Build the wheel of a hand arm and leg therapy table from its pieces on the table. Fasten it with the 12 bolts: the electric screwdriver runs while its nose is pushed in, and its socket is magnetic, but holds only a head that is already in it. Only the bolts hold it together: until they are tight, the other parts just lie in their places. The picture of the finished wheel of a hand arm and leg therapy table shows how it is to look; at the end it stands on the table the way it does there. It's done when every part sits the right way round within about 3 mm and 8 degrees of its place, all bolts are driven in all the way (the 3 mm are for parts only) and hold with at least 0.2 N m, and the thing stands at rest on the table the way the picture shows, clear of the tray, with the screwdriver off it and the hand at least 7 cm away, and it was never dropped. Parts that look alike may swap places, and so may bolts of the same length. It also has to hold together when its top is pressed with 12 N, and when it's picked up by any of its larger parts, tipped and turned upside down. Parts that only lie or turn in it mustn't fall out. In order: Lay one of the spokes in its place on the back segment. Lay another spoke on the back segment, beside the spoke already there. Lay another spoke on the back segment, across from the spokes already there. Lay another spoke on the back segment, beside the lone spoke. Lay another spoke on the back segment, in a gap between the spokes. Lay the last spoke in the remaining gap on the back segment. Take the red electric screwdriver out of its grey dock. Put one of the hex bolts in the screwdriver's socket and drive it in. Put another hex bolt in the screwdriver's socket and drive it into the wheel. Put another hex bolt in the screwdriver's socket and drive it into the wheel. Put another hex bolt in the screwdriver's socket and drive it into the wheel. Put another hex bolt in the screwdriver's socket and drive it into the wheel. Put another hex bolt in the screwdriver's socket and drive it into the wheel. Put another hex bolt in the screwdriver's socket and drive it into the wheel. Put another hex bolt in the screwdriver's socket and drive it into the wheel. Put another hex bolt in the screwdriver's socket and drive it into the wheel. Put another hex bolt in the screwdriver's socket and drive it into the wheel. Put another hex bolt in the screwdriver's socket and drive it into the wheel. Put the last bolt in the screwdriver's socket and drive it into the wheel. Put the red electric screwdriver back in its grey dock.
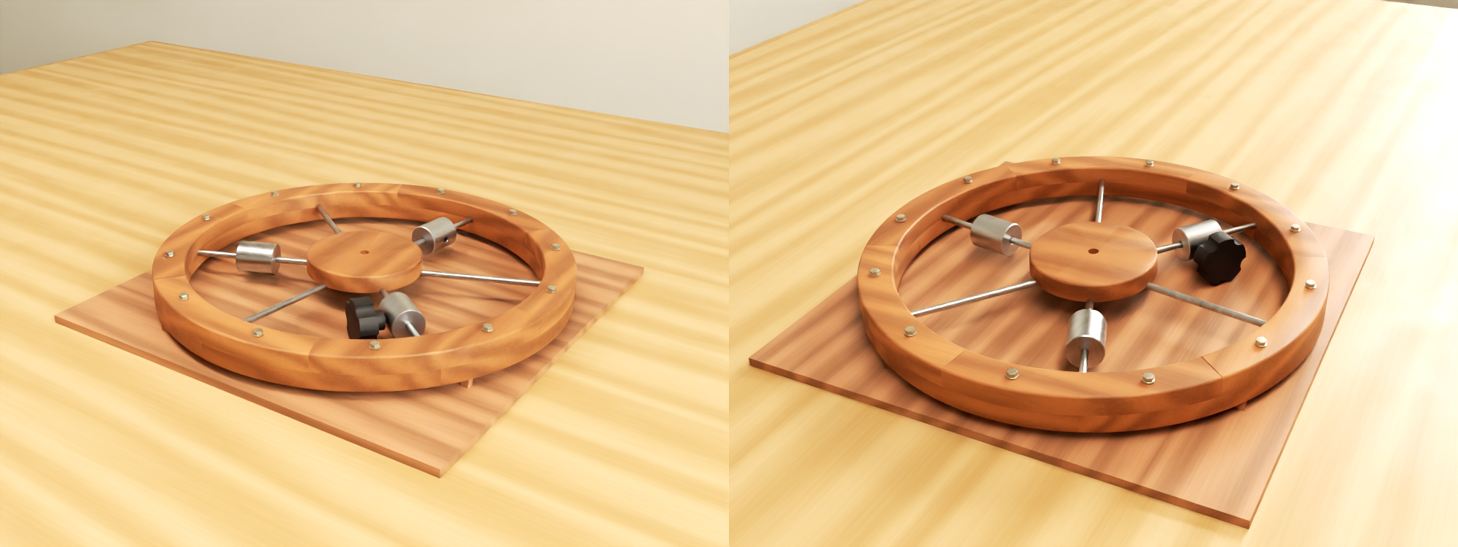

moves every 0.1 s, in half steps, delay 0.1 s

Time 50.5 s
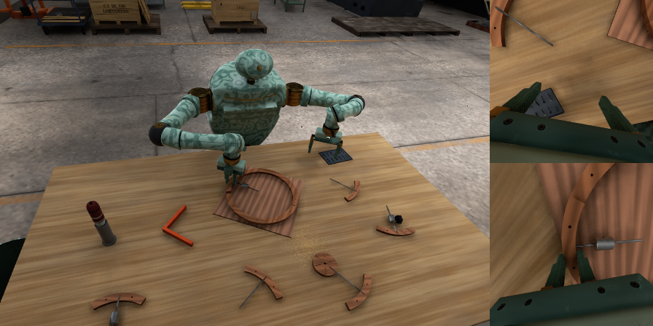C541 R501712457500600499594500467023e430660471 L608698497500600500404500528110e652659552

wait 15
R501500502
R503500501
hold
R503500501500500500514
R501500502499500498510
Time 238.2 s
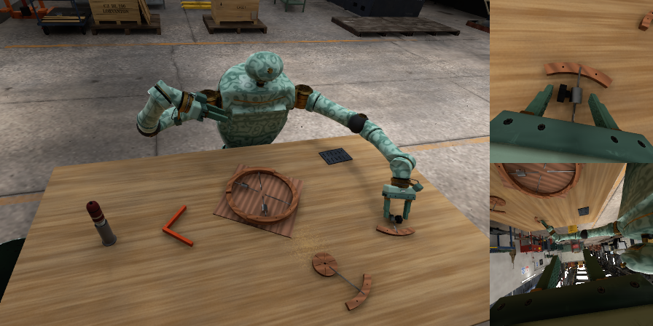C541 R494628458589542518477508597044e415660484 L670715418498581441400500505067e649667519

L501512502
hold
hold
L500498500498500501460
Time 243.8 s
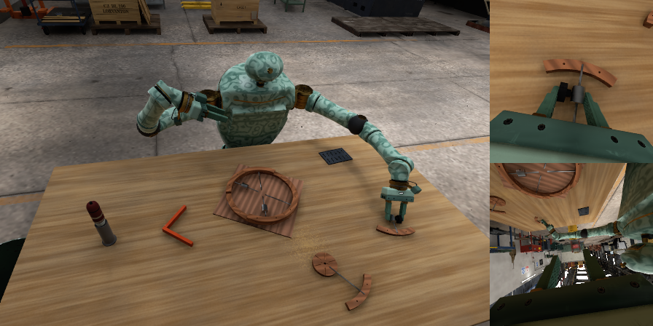C541 R494628458589542518477508597044e415660484 L670716418497580441400500504046e649668520

R508502503485492496500 L500484500
R517504503470484492500 L498472501
R526508504454478490500 L497460503
R533510505441472487500 L492452506501496506500
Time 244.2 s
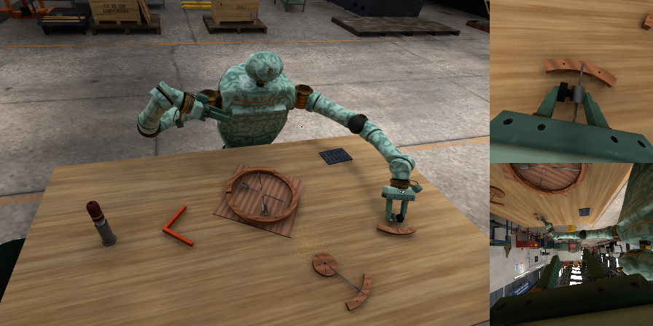C541 R496628458589541519471521594044e416661484 L670714418498580441400500504046e649667519

R536512508433468484500 L482444508502492514500
R538514507431466483500 L466446518507486525500
R539512504428464482500 L451446527509480535500
R542512505426464481500 L437446535512476545500
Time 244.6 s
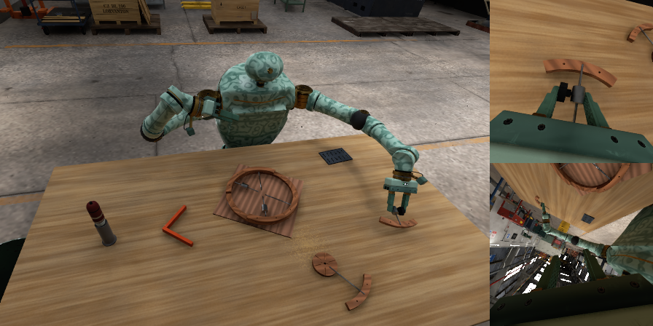C541 R505632459589540521456568558044e421665479 L664702421491582443401486496046e651660523

R542512505427466480503 L428448539512472551500
R540514506430466481500 L426448540514472551500
R540514506427466480495 L423450539517472552500
R542514505426468479500 L424450541519472551500
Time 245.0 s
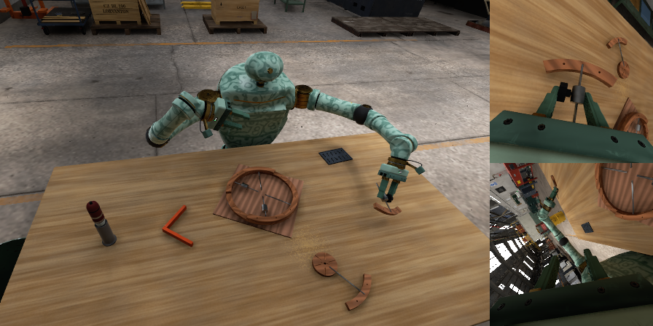C541 R513634460589538523459591509047e425667476 L651692428476581447413458476046e655658528

R541512503429468480500 L426450545522474549500
R539512504429468480500 L430448545527474549500
R538514502429466480500 L431448542529474548500
R537514505428466478500 L429448541530476548500
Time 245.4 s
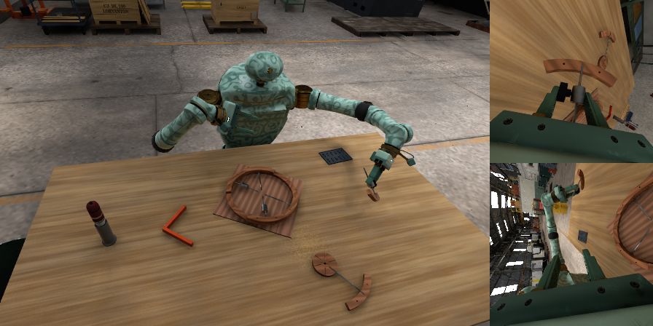C541 R523638461589537525482582445042e433671472 L634680437455576453445435448046e658657534

R539514509426468477500 L424448541532476547500
R539514509428470478500 L424450541533478544500
R540514506427470476500 L426446545537478543500
R540514506429468475500 L429444546541480541500
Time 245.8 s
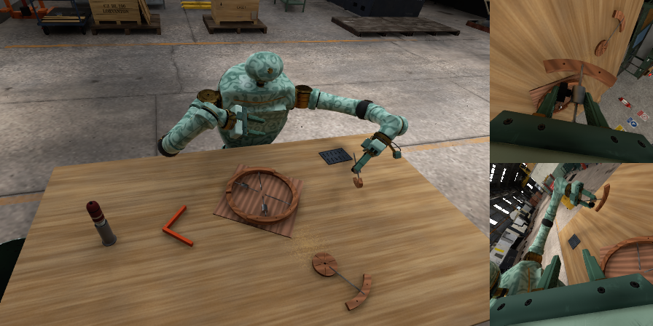C541 R531641462589536527508547412042e438674470 L620671445440569460474436427046e659656535

R540512506429468475500 L426444545541482541500
R539512504427470476500 L425444543542482540500
R539512504427470476500 L429446541544482539500
R538510507429470475500 L431448542545486537500
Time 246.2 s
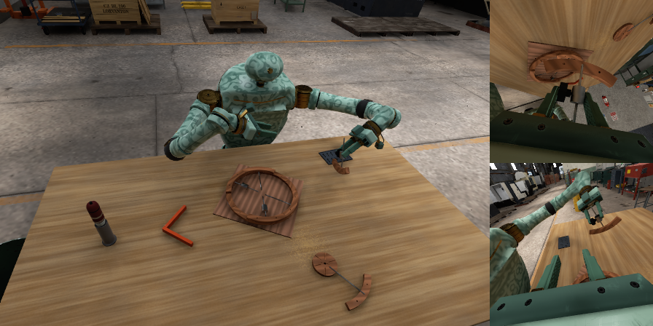C541 R540644462589534530534493406042e444676467 L604660454426560470503459409046e659656535

R542510505428470473500 L430448543547488536500
R541510503428472473500 L430450543550490532500
R539510504428470473500 L426450545552490531500e496494491
R535510504433472473500 L429452541549492530500
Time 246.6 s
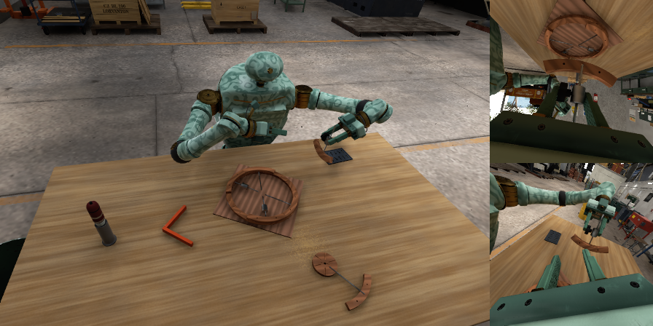C541 R549647463589533532546440434042e451678466 L589649463414548481519496402046e658656534

R529512502438476475500 L436452538544492528500
R523508503450480481500 L451458531535494524500
R517504503466486489500 L466470522525496515500
R512502501481492493500 L482482513513498509500
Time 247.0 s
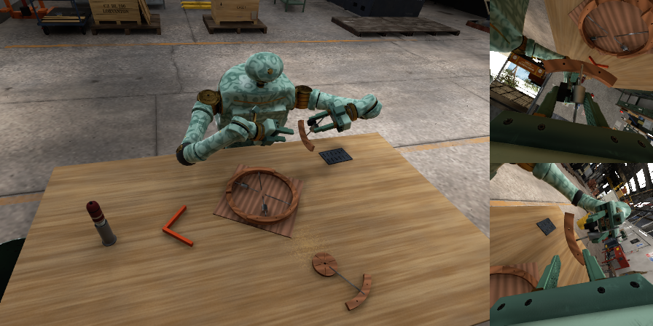C541 R556649464588532534540410480042e457679464 L575639471407534490522534408046e657655532

L494492505504500505500
hold
R499498503
hold
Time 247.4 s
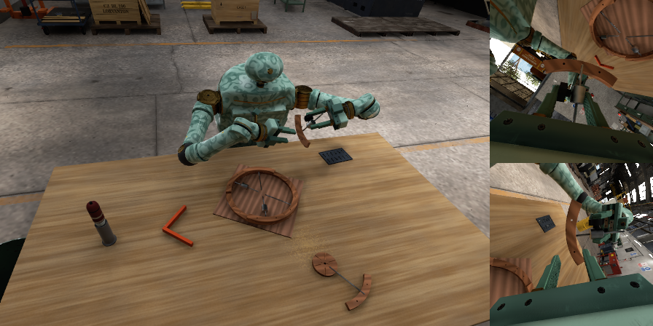C541 R557650464588532535538409486042e458679464 L573637472406532491521538410046e657655532

hold
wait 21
R510500507
R524504513499502503500
R537508518
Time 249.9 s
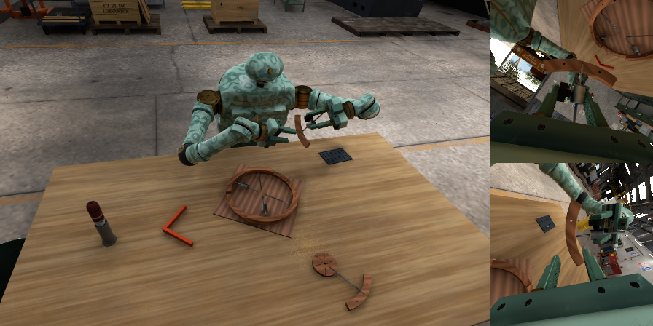C541 R560650465588533534539409486042e459679464 L573638472406532491521538410046e657655532

R545512521
R541514519498500501500e533510500
R531512515
R518506510
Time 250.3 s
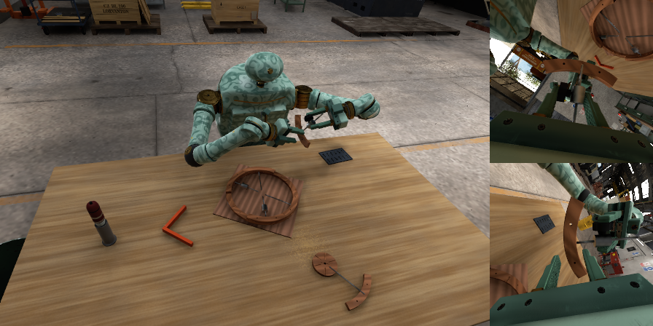C541 R568653468588534534540409486042e464680464 L573637472406532491521538410046e657655532

R509502505
hold
hold
R498498501500500500460
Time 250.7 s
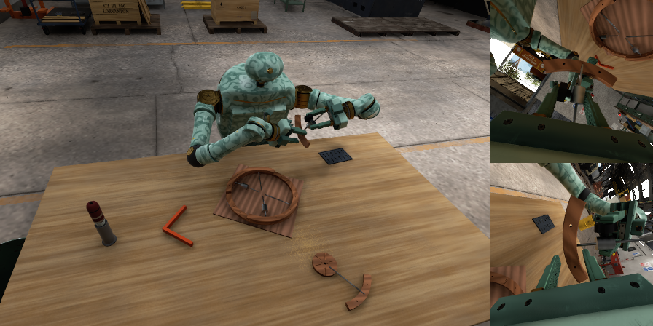C541 R570654469588534534540409486042e467681464 L573638472406532491521538410046e657655532

R498498501500500500460
R499498503500500500469
R499500503
hold
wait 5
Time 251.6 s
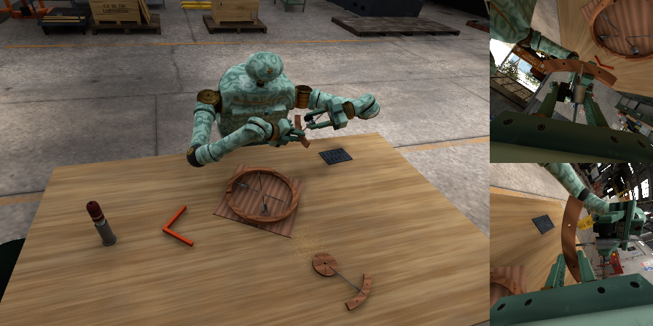C541 R569653469588533533540409486023e467681464 L573638472406532491521538410046e657655532

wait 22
L499496503500500500524
hold
hold
L500500500
hold
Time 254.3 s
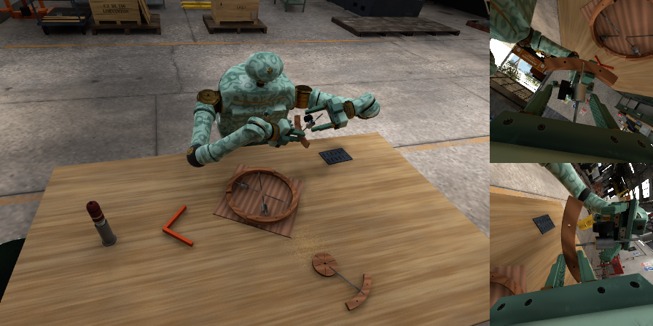C541 R569654469588534534540409486023e466680464 L573637472406532491521538410070e657655532

R498496501 L503500501
R494494501 L511496504
R491494500 L525488506
R491496500503502501500 L541482508
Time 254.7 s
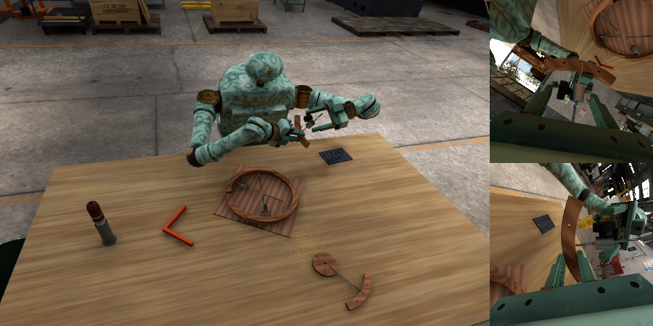C541 R569653469588534534540409486023e466680464 L575637472406532491521538410070e657654533

R491502500508506507500 L558476511
R493510499514510516500 L570472514
R496520502523516527500 L575470521
R500530504533524538500 L574470523
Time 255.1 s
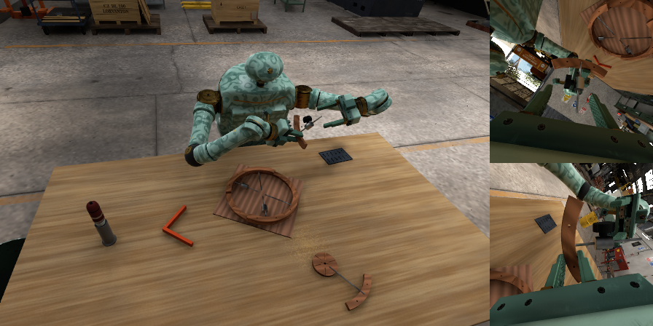C541 R567654468587537532545413479023e464679464 L586633474406532491522538410070e659653537

R500538504540530544500 L570470523500500500500
R498542505540534545500 L557474520
R498542505540536545500 L540482515
R499540507539540546500 L523490512
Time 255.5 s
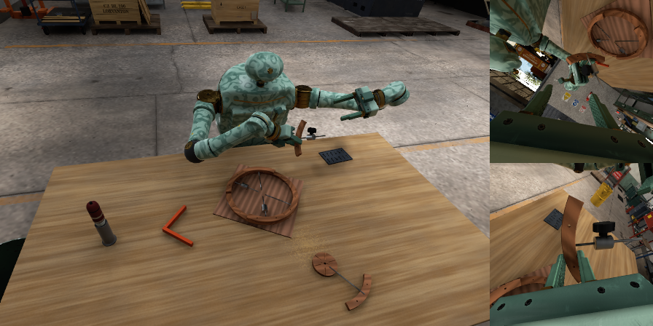C541 R567663469579556527560441447023e465673462 L602627478406532491522538410070e661652542

R501540506536544545500 L510496507
R502540504533546544500
R502542505531550543500e532478498
R500538504525552541500
